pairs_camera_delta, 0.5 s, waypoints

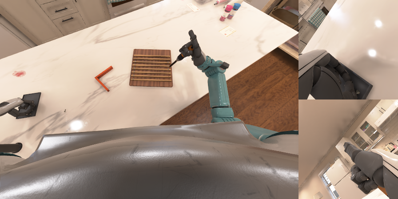R 118 -193 412, -92 27 -28, -27 -96 -6, 0, tips 65 95 79, 22 38 60, 5 35 57. L -665 60 568, 0 38 92, -18 91 -37, 0, tips 18 -40 106, 19 -53 107, 7 -43 68. Base. Head -4 68. Camera 548, 0 -38 -93

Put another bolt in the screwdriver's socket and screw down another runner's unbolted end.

R: position x=+0 y=+0 z=-1 rotation rx=+0.2 ry=+0.2 rz=-0.1 thumb thumb_x=-2 thumb_y=+1 thumb_z=+0 index index_x=+0 index_y=+2 index_z=-1 middle middle_x=+0 middle_y=+3 middle_z=-2 | L: position x=+0 y=-12 z=-30 thumb thumb_x=+0 thumb_y=-3 thumb_z=-2 index index_x=+0 index_y=+2 index_z=-1 middle middle_x=+0 middle_y=-1 middle_z=-1 | base forward=+0 left=+0 turn_left=+0.0
